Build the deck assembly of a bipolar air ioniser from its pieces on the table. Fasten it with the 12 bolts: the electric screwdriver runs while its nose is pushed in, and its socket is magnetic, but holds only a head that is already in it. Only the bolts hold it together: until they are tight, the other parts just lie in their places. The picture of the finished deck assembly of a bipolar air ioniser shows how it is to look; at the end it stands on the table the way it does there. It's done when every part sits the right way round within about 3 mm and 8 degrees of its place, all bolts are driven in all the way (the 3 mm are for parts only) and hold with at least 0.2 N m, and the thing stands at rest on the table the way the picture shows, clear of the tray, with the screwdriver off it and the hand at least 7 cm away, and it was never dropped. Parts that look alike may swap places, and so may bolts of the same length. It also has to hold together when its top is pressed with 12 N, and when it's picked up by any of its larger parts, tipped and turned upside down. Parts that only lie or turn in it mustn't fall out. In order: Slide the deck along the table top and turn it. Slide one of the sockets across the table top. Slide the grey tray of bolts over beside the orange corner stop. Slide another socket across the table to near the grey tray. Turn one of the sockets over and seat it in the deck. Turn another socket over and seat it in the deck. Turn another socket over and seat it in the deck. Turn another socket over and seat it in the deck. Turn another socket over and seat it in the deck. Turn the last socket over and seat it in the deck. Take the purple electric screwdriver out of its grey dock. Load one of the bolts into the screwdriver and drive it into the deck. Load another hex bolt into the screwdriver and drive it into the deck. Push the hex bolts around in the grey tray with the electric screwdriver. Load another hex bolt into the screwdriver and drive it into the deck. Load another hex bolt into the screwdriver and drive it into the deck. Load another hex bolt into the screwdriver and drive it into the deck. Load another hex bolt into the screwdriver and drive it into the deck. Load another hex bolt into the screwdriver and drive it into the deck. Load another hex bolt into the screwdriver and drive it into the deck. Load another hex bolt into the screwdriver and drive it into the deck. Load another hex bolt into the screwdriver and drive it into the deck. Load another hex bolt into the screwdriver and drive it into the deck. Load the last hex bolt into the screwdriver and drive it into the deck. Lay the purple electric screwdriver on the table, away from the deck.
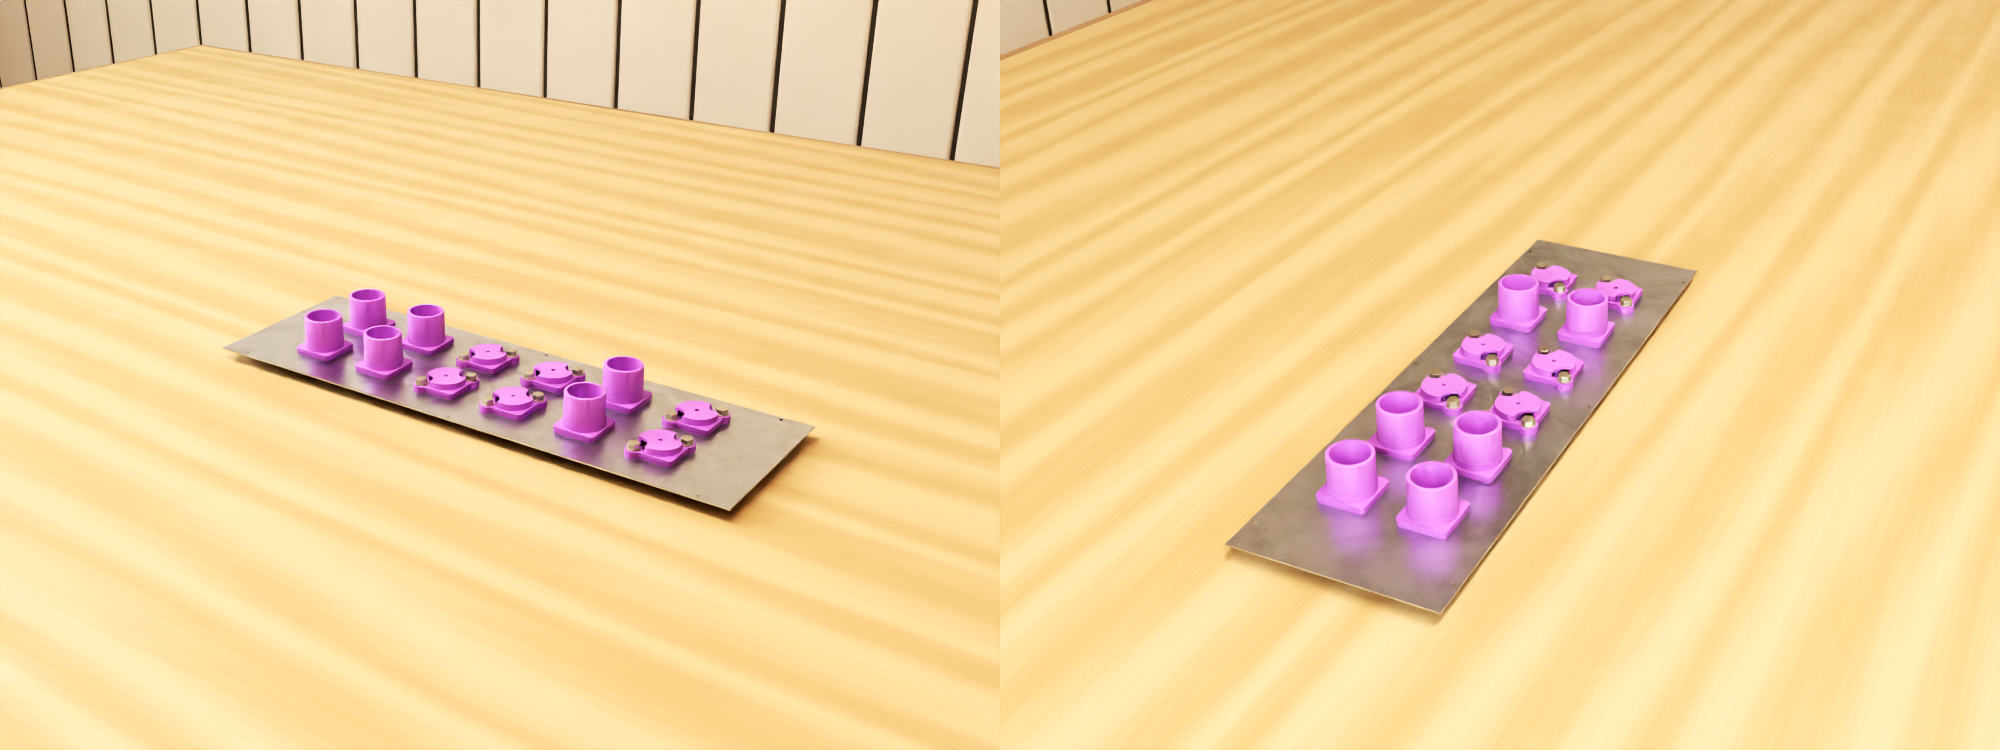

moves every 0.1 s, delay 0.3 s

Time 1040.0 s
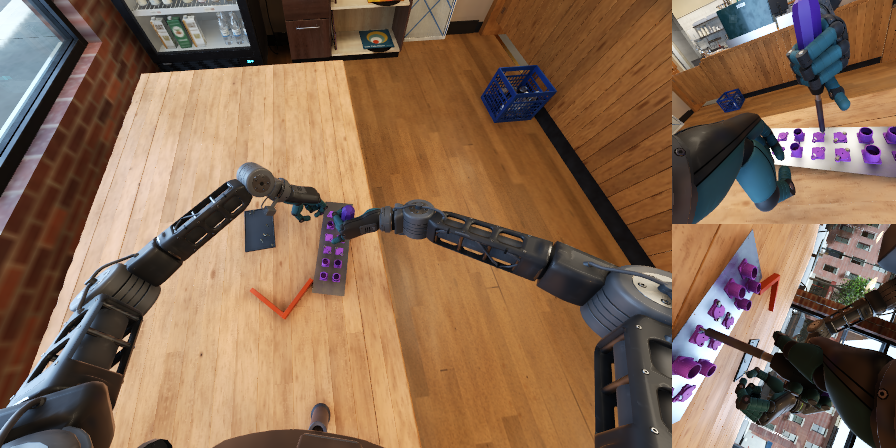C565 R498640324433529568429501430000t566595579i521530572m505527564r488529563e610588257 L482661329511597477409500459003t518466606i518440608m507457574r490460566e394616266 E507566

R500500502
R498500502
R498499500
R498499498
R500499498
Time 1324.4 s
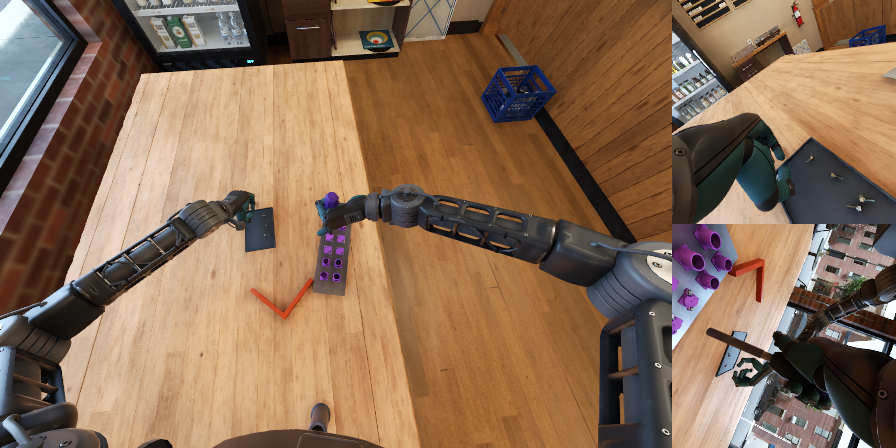C566 R488627320433531568429503429000t566595579i521530572m505527565r488529563e606577259 L429670335509599506490507401003t518466606i518440608m506457574r490460566e368605237 E507566

L505502500
L505501500
L505501500
L505502500499501500500
L505502500
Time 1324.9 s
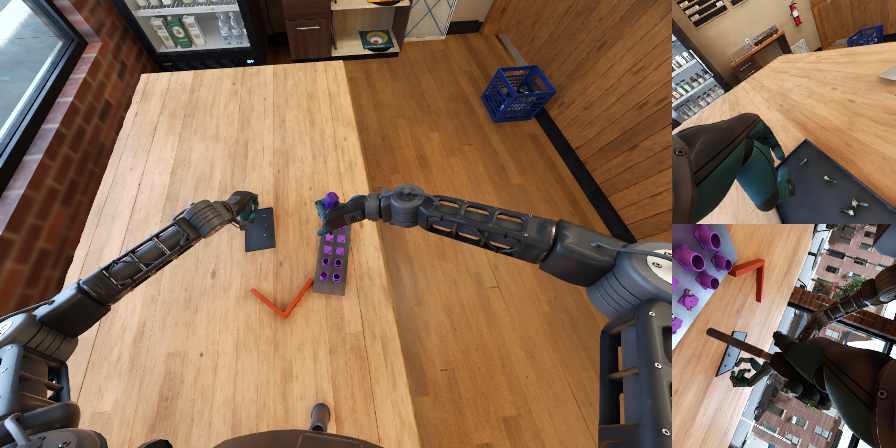C566 R488627320433531568429503429000t566595579i521530572m505527565r488529563e606577259 L432671335509599505489506401003t518466606i518440608m506457574r490460566e370607238 E507566

L505501500
L505501500
L505501500499501500500
L505502500
L505502500
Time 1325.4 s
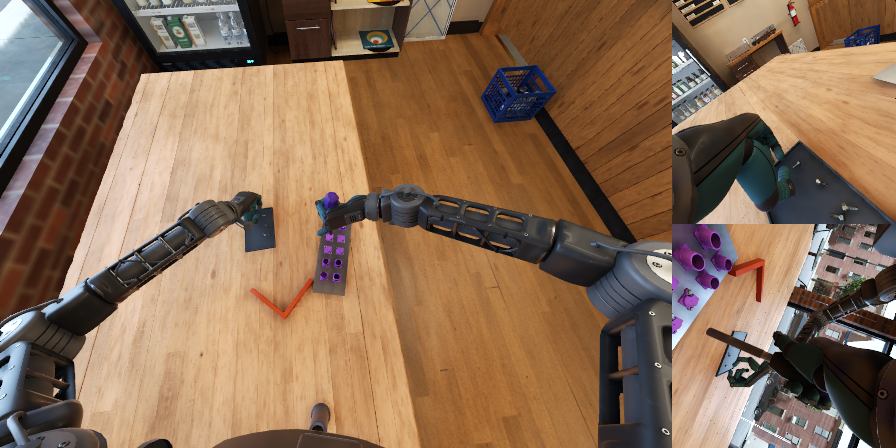C566 R488627320433531568429503429000t566595579i521530572m505527565r488529563e606577259 L435672335509599504488505401003t518466606i518440608m506457574r490460566e371609238 E507566

L505502500
L504503500
L502504500
L501505500
L500504500
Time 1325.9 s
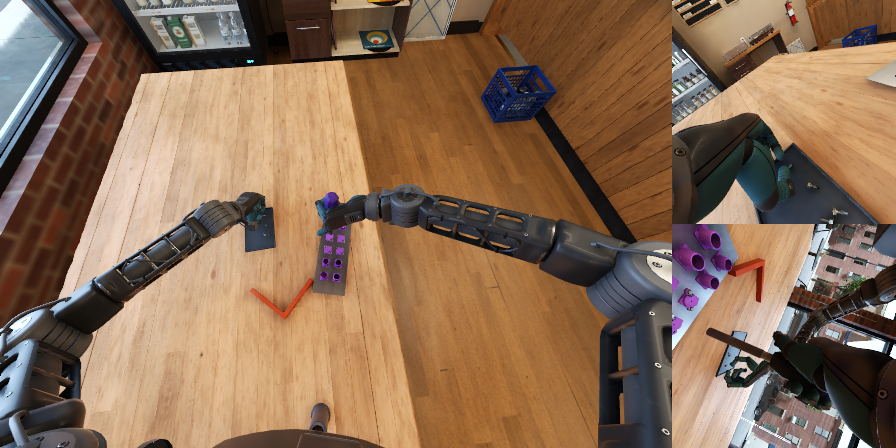C566 R488627320433531568429503429000t566595579i521530572m505527565r488529563e606577259 L437673335509600503487504401003t518466606i518440608m506457574r490460566e373610239 E507566

L500503500
hold
L500501501
L500502501
hold
